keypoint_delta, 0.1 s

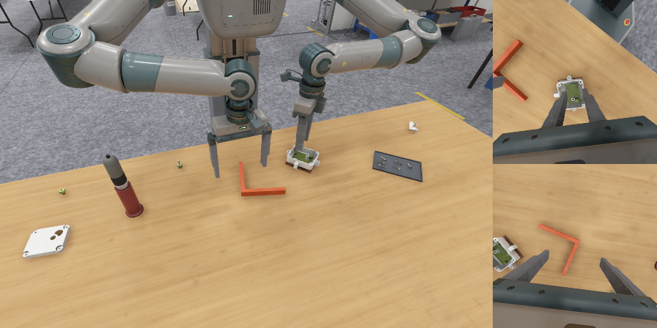R -14 502 519, 0 100 0, -95 0 -32, 128. L 182 511 650, 1 100 -1, 49 0 87, 39. Base. Camera 589, 0 69 73, 100 0 0

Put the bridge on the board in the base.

R500500500500500500500500500 L529474512503501499498501502 B500500500
